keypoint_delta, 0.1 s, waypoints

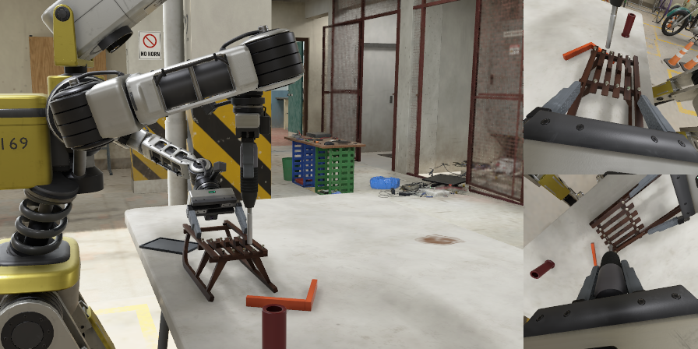R -27 181 1164, 1 100 0, 2 0 100, 37. L -94 340 1277, 30 52 -80, -93 0 -36, 103. Base. Camera 447, 0 16 99, 100 0 0

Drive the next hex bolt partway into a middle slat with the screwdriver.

R492503495497501511497500491 L499504500500501501500501501 B500500500
